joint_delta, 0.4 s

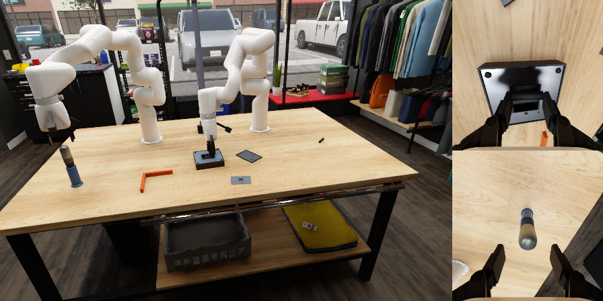R joints -25 6 -11 111 1 63 -53, 466 -621 223, 0 -1 -100, 29 -96 1, 70. L joints 25 14 23 131 -23 32 158, 392 -12 71, 15 1 -99, 99 4 15, 48. Camera 1522 -112 629, -88 14 -45, 17 98 -4

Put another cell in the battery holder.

L505508494506488487512496
